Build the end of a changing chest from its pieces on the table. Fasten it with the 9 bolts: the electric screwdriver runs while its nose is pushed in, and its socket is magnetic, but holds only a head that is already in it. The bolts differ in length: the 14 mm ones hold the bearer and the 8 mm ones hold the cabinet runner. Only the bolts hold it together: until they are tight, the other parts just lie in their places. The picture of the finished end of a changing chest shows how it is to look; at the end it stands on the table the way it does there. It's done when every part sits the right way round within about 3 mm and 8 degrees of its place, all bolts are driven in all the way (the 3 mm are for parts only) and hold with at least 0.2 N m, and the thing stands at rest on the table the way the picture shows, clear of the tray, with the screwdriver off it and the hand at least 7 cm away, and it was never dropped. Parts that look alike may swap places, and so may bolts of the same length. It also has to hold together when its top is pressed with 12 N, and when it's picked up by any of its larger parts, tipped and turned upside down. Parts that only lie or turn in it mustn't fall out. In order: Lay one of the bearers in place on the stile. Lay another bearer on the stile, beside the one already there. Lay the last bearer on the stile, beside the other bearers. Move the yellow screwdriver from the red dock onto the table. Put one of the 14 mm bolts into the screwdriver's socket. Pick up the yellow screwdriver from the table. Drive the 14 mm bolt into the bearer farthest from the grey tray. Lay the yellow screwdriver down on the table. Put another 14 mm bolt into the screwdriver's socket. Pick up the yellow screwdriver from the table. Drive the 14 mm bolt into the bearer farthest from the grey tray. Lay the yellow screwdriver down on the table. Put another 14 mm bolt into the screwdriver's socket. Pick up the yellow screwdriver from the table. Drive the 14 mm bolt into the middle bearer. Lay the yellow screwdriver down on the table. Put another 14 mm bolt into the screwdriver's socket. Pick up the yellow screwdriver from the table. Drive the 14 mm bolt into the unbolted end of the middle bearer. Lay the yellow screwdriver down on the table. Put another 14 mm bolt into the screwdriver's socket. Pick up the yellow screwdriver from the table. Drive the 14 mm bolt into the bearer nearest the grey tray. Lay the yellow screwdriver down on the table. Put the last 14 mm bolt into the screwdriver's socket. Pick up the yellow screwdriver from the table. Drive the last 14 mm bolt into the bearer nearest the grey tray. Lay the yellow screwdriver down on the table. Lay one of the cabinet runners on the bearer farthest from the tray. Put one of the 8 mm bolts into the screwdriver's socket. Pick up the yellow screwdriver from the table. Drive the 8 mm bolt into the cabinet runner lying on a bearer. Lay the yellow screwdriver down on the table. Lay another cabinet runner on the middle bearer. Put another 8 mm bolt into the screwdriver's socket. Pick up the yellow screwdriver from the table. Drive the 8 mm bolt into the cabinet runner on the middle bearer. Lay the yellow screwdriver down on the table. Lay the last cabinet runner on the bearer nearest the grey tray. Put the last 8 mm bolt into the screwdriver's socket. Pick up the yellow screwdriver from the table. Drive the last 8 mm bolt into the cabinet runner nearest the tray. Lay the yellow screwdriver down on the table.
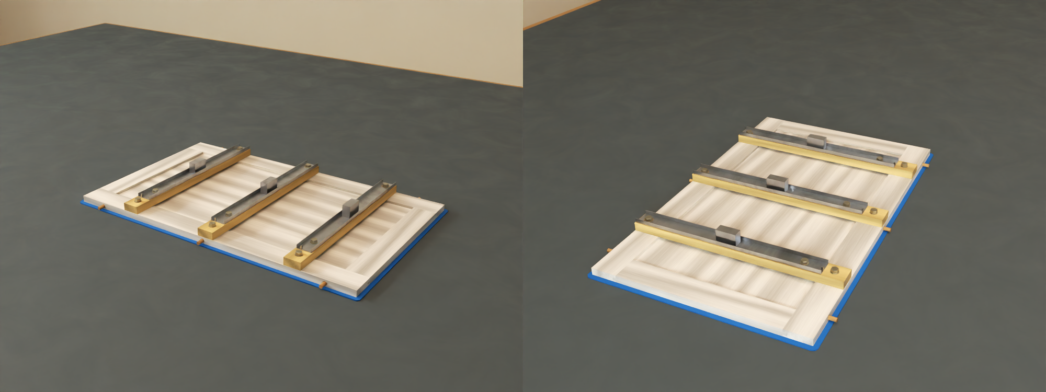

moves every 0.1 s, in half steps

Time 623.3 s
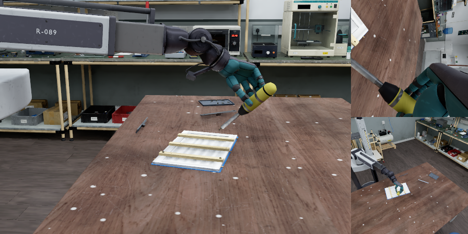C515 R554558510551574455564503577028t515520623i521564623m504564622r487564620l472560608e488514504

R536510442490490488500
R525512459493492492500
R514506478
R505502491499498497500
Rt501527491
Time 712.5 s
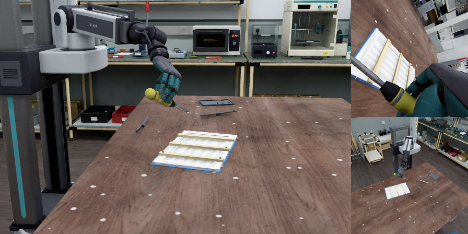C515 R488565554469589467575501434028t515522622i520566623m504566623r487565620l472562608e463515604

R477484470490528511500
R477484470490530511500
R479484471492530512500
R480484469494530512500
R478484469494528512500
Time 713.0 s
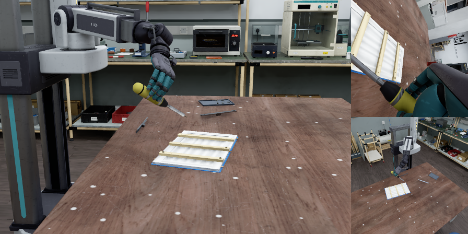C515 R480561546453584471555502416028t515522622i520566623m504566623r487565620l472561608e469514600

R478486469493528514500
R477486470493530514500
R478486469495530513500
R478486469497528514500
R478488469497528514500
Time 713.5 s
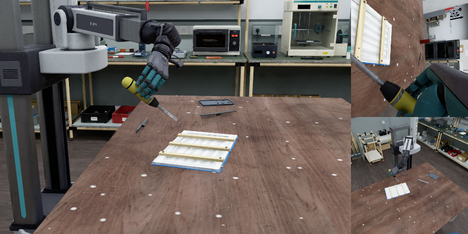C515 R473558538438576482531502405028t515522622i520566623m504566623r487565620l472561608e476514591

R478492469497528514500
R477502470497528514500
R481510475498524513500
R488514480500518509500
R493512487500512504500
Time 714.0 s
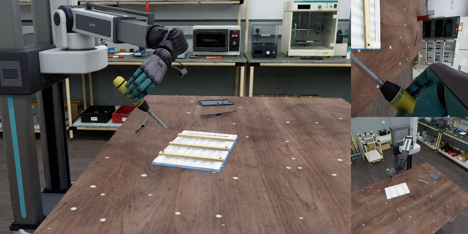C515 R467559531428569496508503400028t515522622i520566623m504566623r487565620l472561608e482518579

R497506496
R500500500
hold
Rt499525492
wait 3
Rm500492497
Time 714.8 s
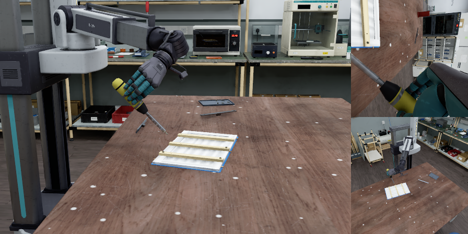C515 R466560531427569498506503400028t515522622i520566623m504566623r487565620l472561608e482519578

hold
hold
Rm501492497
hold
hold
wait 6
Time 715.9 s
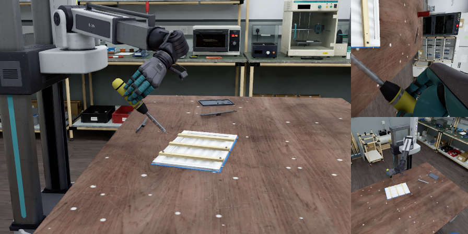C515 R466560531427569498506503400028t515522622i521566623m505566623r487565620l472561608e482519578

hold
hold
hold
hold
hold
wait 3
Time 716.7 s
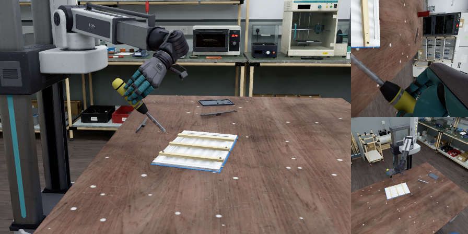C515 R466560531427569498506503400028t515522622i521566623m505566623r487565620l472561608e482519578

hold
hold
hold
hold
hold
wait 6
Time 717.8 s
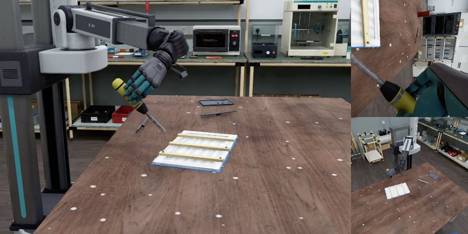C515 R466560531427569498506503400028t515522622i521566623m505566623r487565620l472561608e482519578

R504500500
R508506502499500502500
R512512504
R514516503501500503500
R517518502501498503500
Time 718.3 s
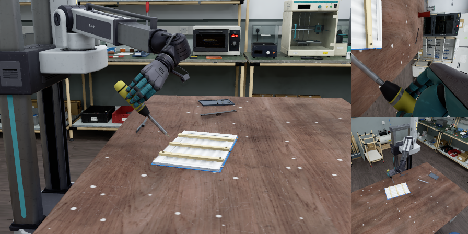C515 R468562531427568498506503400028t515522622i521566623m505566623r487565620l472561608e484521578

R514516503
R510510503
hold
hold
hold
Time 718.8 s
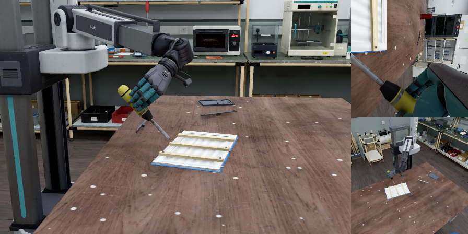C515 R470565531426567497506503400028t515522622i521566623m505566623r487565620l472561608e486524578

hold
hold
hold
hold
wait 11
R506500501
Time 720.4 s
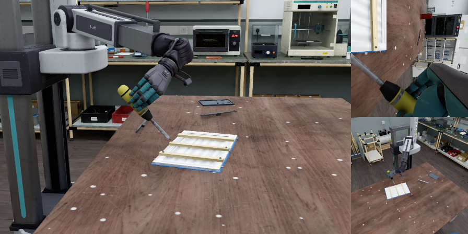C515 R470565531426567497506503400028t515522622i521566623m505566623r487565620l472561608e486524578

R508502502
R506502501
hold
R502500501
R502500501
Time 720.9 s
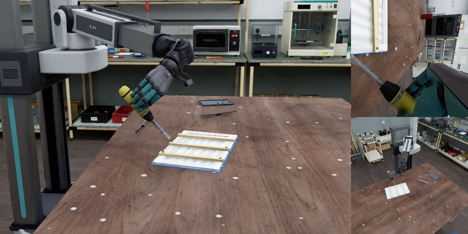C515 R471566531426567497506503400028t515522622i521566623m505566623r487565620l472561608e486524578

R501502498
hold
R501500498
R503498499t500525492m500491496
R503498504
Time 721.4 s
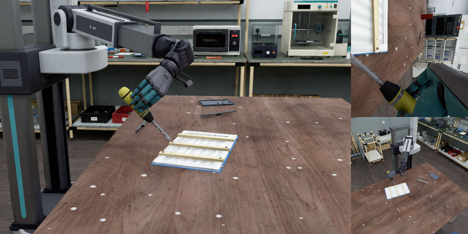C515 R471566531426567497506503400028t515522622i521566623m505566623r487565620l472561608e486525578

R504498506
R502500505m500492497
hold
hold
R503498499
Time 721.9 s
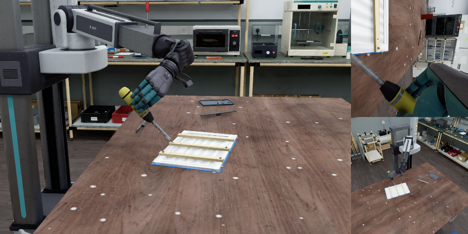C515 R471567531426567497506503400028t515522622i521566623m504565623r487565620l472561608e486525578

hold
R503498499
hold
Rt499525492
Ri500486497
hold
